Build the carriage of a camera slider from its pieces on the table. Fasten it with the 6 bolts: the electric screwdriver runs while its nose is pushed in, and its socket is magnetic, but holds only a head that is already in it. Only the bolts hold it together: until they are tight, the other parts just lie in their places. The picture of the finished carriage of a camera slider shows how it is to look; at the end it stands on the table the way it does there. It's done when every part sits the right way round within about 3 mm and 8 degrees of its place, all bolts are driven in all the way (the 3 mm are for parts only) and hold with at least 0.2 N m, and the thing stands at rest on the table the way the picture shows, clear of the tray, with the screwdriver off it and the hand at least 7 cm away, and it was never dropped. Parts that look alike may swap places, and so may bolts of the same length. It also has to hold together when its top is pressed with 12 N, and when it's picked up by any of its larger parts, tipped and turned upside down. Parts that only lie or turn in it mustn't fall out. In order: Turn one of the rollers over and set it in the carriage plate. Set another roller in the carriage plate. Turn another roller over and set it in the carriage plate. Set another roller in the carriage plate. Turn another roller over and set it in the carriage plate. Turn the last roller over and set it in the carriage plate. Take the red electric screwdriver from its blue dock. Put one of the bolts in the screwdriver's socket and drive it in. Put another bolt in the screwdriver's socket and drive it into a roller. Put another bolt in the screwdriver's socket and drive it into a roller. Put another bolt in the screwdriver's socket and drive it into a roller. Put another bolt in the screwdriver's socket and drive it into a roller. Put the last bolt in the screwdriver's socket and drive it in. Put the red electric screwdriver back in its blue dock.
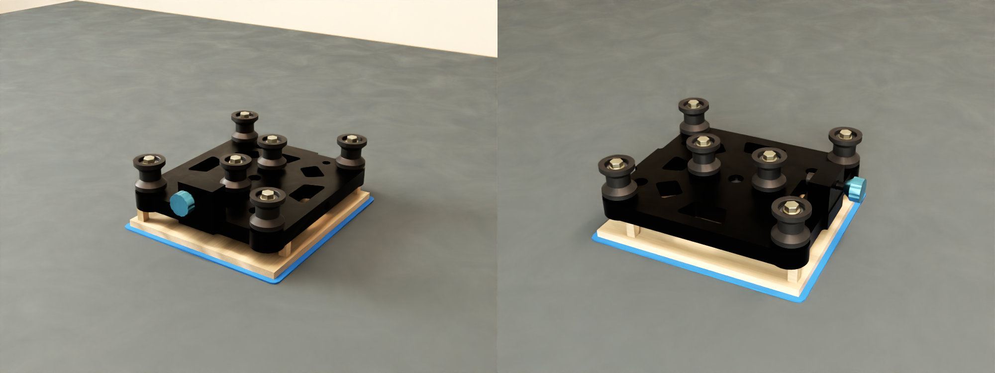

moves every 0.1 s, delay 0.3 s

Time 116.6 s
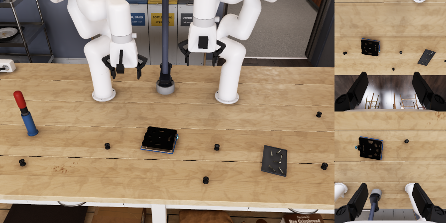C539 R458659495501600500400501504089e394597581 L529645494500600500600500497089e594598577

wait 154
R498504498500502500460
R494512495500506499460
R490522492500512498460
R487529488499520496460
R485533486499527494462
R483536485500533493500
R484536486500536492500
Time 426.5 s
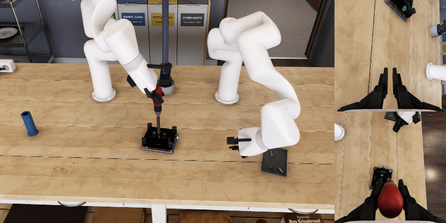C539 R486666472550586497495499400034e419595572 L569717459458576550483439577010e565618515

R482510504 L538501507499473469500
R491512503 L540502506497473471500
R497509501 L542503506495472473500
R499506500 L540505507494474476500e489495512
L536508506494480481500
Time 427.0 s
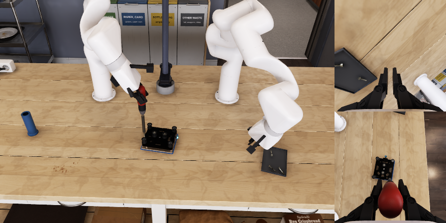C539 R474670475550586498496500400034e419596578 L590718462485592537420467550010e560611525

L530514506495485486500
L520517504497490491500
L510519503498495495500
L503516501499499498500
L501510500
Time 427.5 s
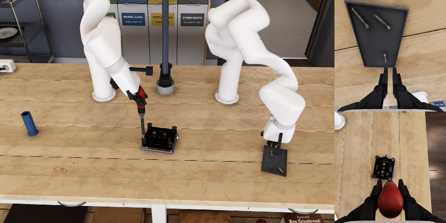C539 R474671475550587497496499400034e419595578 L608723465503596526402498518010e555611527

hold
L500501500
hold
hold
hold
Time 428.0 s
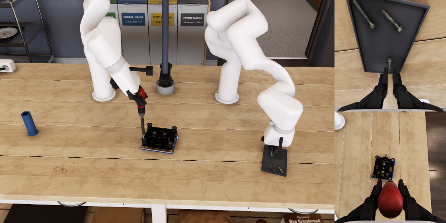C539 R474671475550587497496499400034e419595578 L608727465504597525401500517010e555612525

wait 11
R500501500
R501502500
R501502500
R500501500
R499501500
R500502500
R500503500
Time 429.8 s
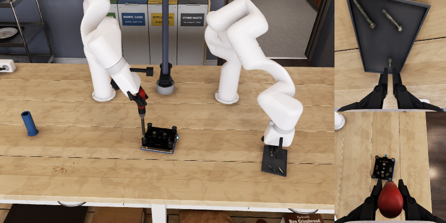C539 R474672475550587498496499400034e419595577 L608727466504597525402500517010e555612525

R500505500
R500505500
R500504500
R500504501
R500504501
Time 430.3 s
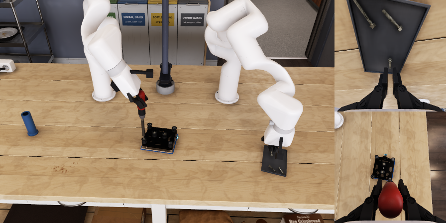C539 R474675475550587498496499400034e419595577 L608728466504597525402500517010e555612525

R500503501
R500502500
hold
hold
hold
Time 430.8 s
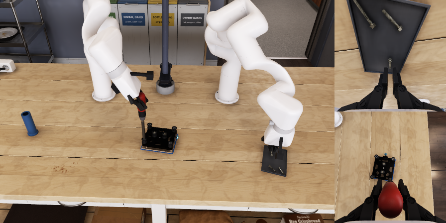C539 R474677475550587497496499400034e419595576 L608727466504597525402500517010e555612525

hold
hold
hold
hold
hold
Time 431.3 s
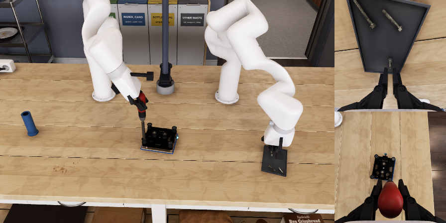C539 R474677475550587497496499400034e419595576 L608728466504597525402500517010e555612525

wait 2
R500500500
hold
R499501500
R499502500
R500502499
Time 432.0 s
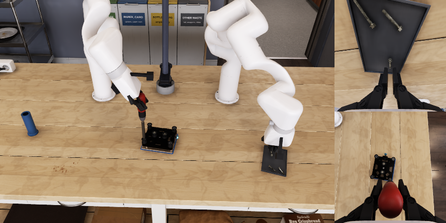C539 R474677475550587497496499400034e419595576 L608728466504597525402500517010e555612525

R500501499
R500501500
hold
R500501499
hold
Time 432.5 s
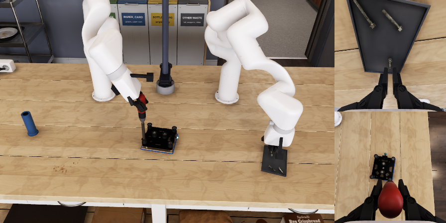C539 R474678475550587498496500400034e419595576 L608727466504597525402500517010e555612525

hold
R499500501
hold
R500500501
R500500501500500500500
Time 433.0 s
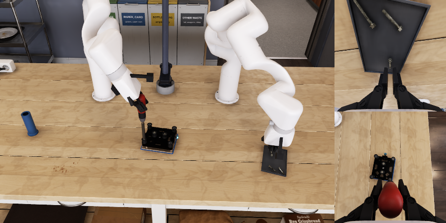C539 R474678475550587498496500400034e419595575 L608727466504597525402500517010e555612525

hold
hold
hold
R500501500
R500503500
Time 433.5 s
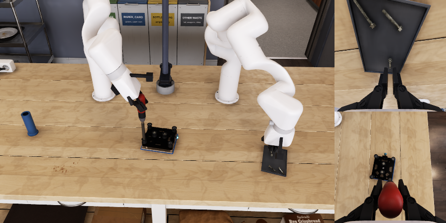C539 R474678475550586497496499400034e419595576 L608727466504597525402500517010e555612525

R500505500
R500506501
hold
R500505501
R500505501
R500506501
hold
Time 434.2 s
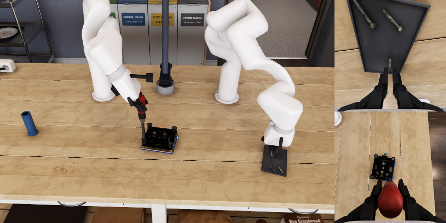C539 R474679475550586497496499400034e419595576 L608727466504597525402500517010e555612525

R500506502
hold
hold
hold
R500505501
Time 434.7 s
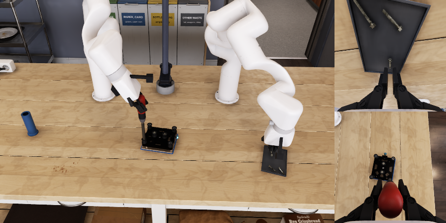C539 R474679475550586497496499400034e419595576 L608727466504597525402500517010e555612525

hold
hold
R500505501
R500506501
hold
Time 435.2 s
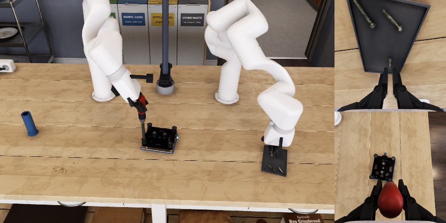C539 R474679475550586497496499400034e419595575 L608727466504597525402500517010e555612525

hold
hold
R500506502
hold
hold
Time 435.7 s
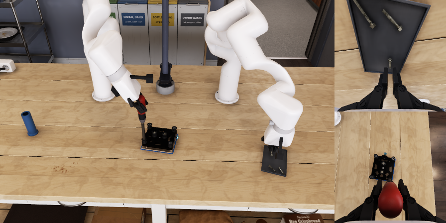C539 R474680475550586497496499400034e419595575 L608727466504597525402500517010e555612525

hold
R500506501 L500501500
L500503500502500500500
L500505501503500499500
L500505500504500499500
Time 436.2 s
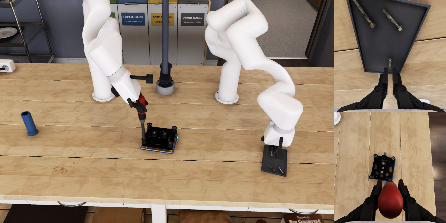C539 R474680475550586497496499400034e419595575 L608727466504597525402500517010e555612525

R500506502 L501505500504500499500
L500506501
L500505500
L501504499
R500506501 L500504500
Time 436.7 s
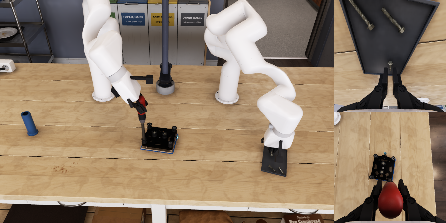C539 R474680475550586497496499400034e419595575 L608730466506595531402500517010e554616521

L500504500
L500500500
hold
hold
hold
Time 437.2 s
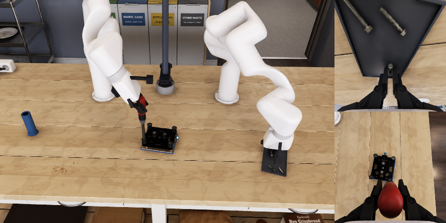C539 R474681475550586497496499400034e418595575 L609731466505595531402500517010e554616521

hold
hold
R500506502
L500500500499500500500
L499500500496500501500
L499500500494500501500
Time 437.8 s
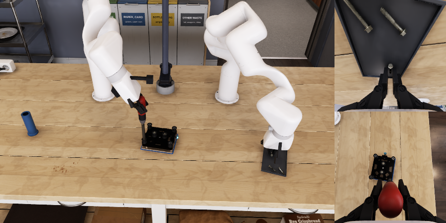C539 R474681475550586497496499400034e418595575 L609731466506595531402500517010e554616521

hold
R500507501
hold
L500500500500500500490
hold
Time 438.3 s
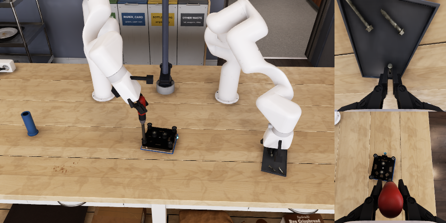C539 R474681475550586497496499400034e418595575 L608731466505597525402500517010e554614523

hold
hold
hold
hold
hold
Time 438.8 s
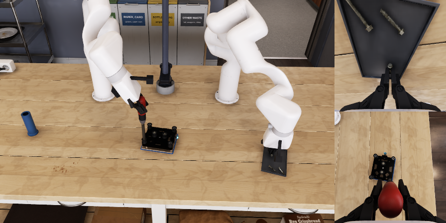C539 R474681475550586497496499400034e418595575 L608731466505597525402500517004e554614523

hold
hold
hold
hold
hold
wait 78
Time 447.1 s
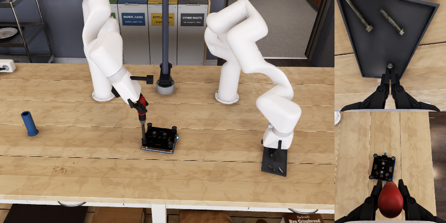C539 R474681475550586497496499400034e418595575 L608731466505597525402500517003e554614523

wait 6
R500504502 L500497500
R499497502 L500488500
R501487501 L497478500500501502500
R504477500 L485471499500503505500
R510465498 L471471499501506510500
R519468493 L459478498501511517500e512487515
R530479491 L454488499500515524500
R537487490 L451494498497518529500
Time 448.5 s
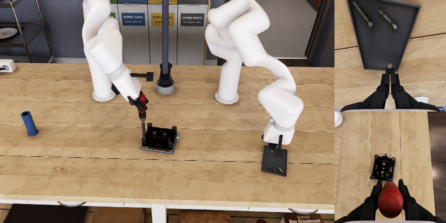C539 R475674475550586497496499400034e419595577 L604721465500597525402495521003e558607531

R538491489 L451497497495519531500
R538493489 L453500498492519532500
R540493488 L452500498489519534500e508506488
R539494489 L453499498487517535500
R537495489 L453498497485515534500
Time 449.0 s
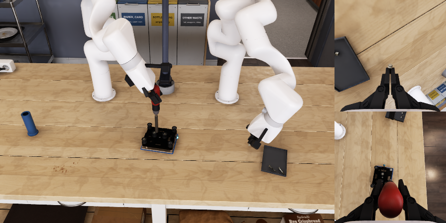C539 R492665470550587498496500400034e419596566 L579717464464590526425456550003e565605532

R534494490 L454498497482513533500
R530494491 L454499498481511531500
R524496492 L452499499480508529500
R519497495 L453499499481506526500e498511486
R513497496 L455499498484504521500
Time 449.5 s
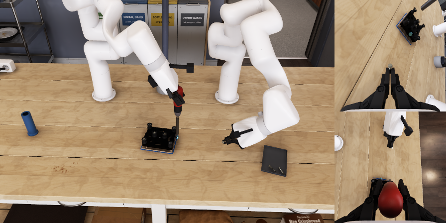C539 R511663465550587498496500400034e420599553 L556716463427565522473443578003e568608526

R509497497 L459499499488502516500
L467498500493500509500
L474499501497500504500
R500499500 L481499500
L489499500
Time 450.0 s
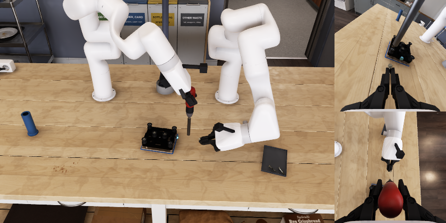C539 R520661462550586498496500400034e422602545 L532715462408536516503466594003e567613520

L495499500
hold
hold
hold
hold
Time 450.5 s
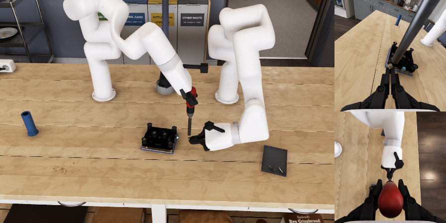C539 R521661462550586498496500400034e422602545 L523714462407533515504468595003e566612521

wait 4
R500500500
R500503500
R500506500
R500508500 L499500500
R499506500
R499505500
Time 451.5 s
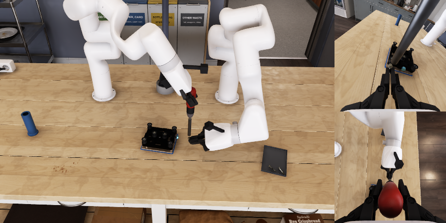C539 R521663462550586498496500400034e422602545 L523714462407533515504468595003e566612521

R500503500
R500502500 L500499502500499501500
L500499503
L500498503
L500499502497501500500
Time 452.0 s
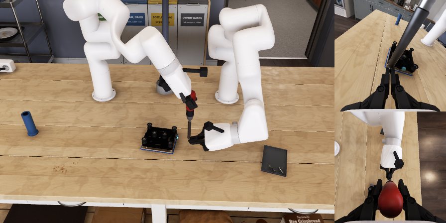C539 R521665462550586497496499400034e422602545 L523715463407533515504468595003e566612521

L500499501492501501500
L500499499487500501500
L499499497484500501500
L499499496483500501500
L500499497487500501500
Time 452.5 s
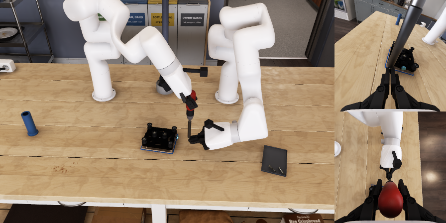C539 R521665462551586499496501400034e422602544 L523715463407534511504478597003e566611523

L500499498491500501500
hold
hold
hold
hold
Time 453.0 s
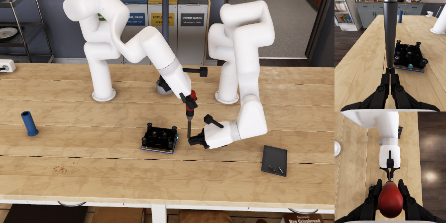C539 R520665462550586498496500400034e422602544 L523715462406535504504499600003e566609524

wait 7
R500501500500499500500 L500499500499501501500
R500500500500496500500 L500499499499504501500
R500499500500491500500 L500499499500508500500
R500499500500487500500 L500499498500512500500
R500500500500484499500 L501500498500514500500
R500500501500483499500 L501500498500516500500e494516483
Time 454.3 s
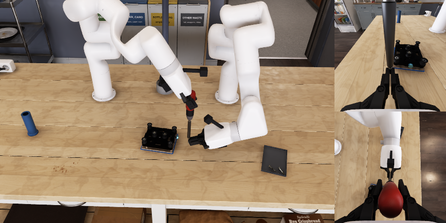C539 R520665462550587501503500400034e422603543 L522715462407535510510499599003e566611523

R500499501500483500500 L499499498500516501500
R499500501500483500500 L499500499501516501500
R499500500500483500500 L500500499501515500500
R500498500501483500500 L500501498500515499500
R500498500500482500500 L500501498500516500500
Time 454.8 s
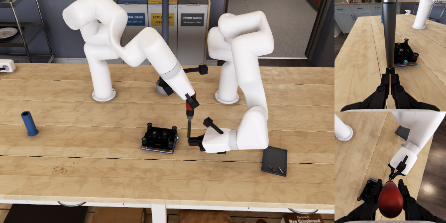C539 R520665463547587516533499406034e422607535 L522714461413534536538500593003e564619514

R500499500500482499500 L500501498500516500500
R500499500500485500500 L500501499500513500500
R499500500500492500500 L499501500500508500500
hold
R500500499500500500500
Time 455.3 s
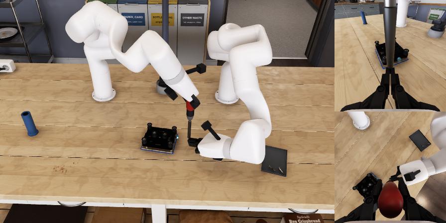C539 R520665463540587530561500421034e426615525 L522714460426535558562499579003e563628507

hold
hold
L500499500
hold
hold
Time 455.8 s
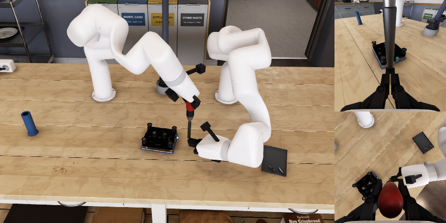C539 R520665463540586531562500422034e426616524 L522715460428534560564499577003e563630506

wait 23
L500500500500500500514
L500500500500500500508
hold
hold
hold
hold
hold
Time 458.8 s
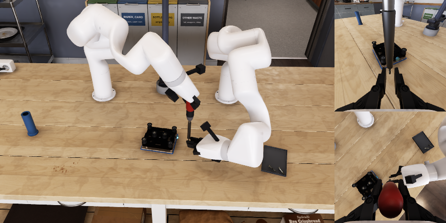C539 R520666463539586531562500422034e426616524 L522715460428535560564499577015e563629506

R497499503500504500500 L505501496
R492499507499510501500 L513502489500500500495
R489498510499519501500 L527503484497500497500
R486499512499529502500 L538504482492500494500e507501498
R483500513499536501500 L546503483486500489500
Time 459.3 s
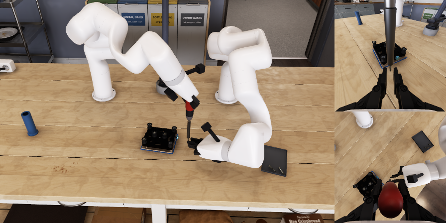C539 R519666464541587528557500418034e424612528 L524715458428535560564499577013e565631505

R481499514500539498500 L550504488481500484500
R476500518500529498500 L550502490477501480500
R471500522500516499500 L551502492475502477500e488462535
R469499525500506500500 L551501492473503475500
R470499525 L550502492473503473500
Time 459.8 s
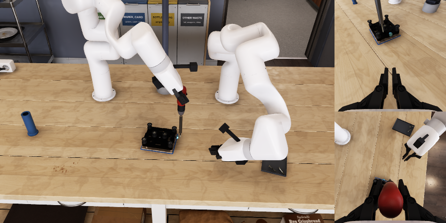C539 R510666472551586501502500400034e419597559 L549717450439565546564506576008e566623510

R471499526500500501500 L550502493473503472500
R470500527e505504544 L551500493474504472500
R471499526 L551501494476504473500
R471500525 L550502494477504474500e497488525
R474500523 L548504495480504477500
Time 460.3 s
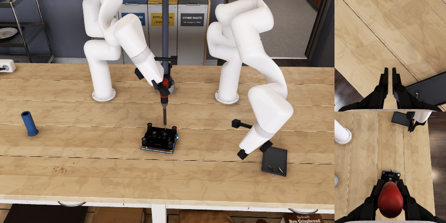C539 R493666486551586497496499400034e421596584 L577718445481598508572508569008e563606531

R477502521 L543507495484503481500e499500502
R483506515 L532513497489502486500e501504492
R489510509 L520519499493501491500
R494511505 L511520500e502507486
R497509502 L505516500499500498500
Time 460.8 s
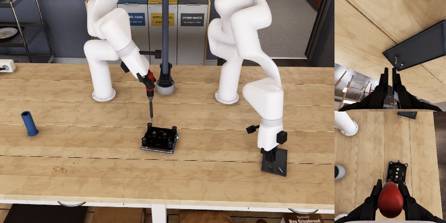C539 R480667497551586497496499400034e421601601 L601720442517596477578501563008e563604536

R499505501 L501508500
L498504500
hold
hold
hold
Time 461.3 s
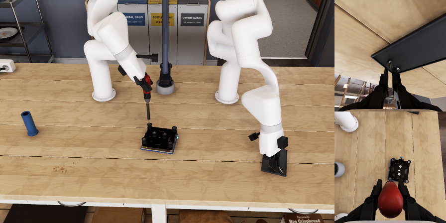C539 R478672499550586498496500400034e421601602 L604727442521594474578500562008e563606531

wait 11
R501500500
hold
R501501500
hold
R500501500
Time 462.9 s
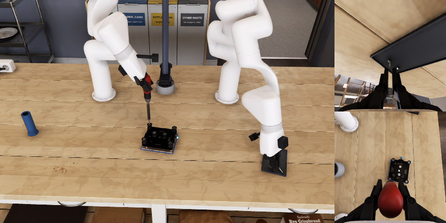C539 R479672499550586498496500400034e421601602 L604727442521594474578500562008e563606531

R500501499
R500502500
R500501500
R500502500
R500503500
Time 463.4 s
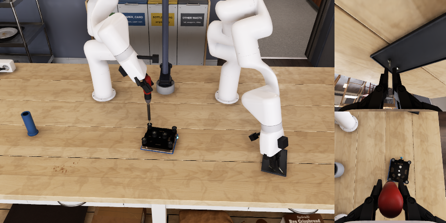C539 R479673499550586498496500400034e421601601 L604727442521594474578500562008e563606531

R500505500
R500505500
R499505501
R499504501
R500503500
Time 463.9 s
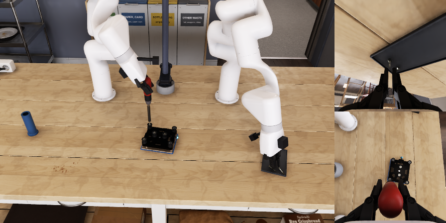C539 R479675499550586498496500400034e421601601 L604727442521594474578500562008e563606531

R500503500
hold
hold
hold
hold
